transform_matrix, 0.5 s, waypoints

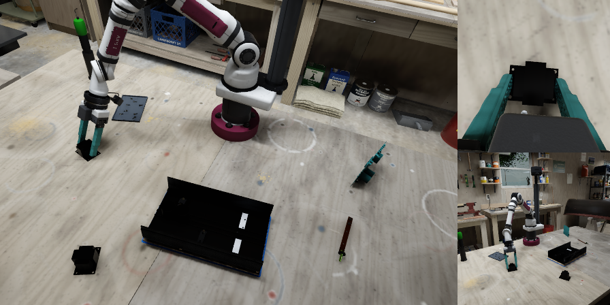R 324 -364 781, 45 -12 -88, -27 -96 0, 51. Camera 760 214 1432, -67 -20 -72, -36 93 8
matrix: 0.850 -0.267 0.455 0.324 -0.236 -0.964 -0.124 -0.364 0.472 -0.002 -0.882 0.781; gripper: 0.051

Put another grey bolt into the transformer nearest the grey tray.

matrix: 0.894 -0.196 0.403 0.282 -0.180 -0.981 -0.078 -0.361 0.411 -0.003 -0.912 0.823; gripper: 0.017
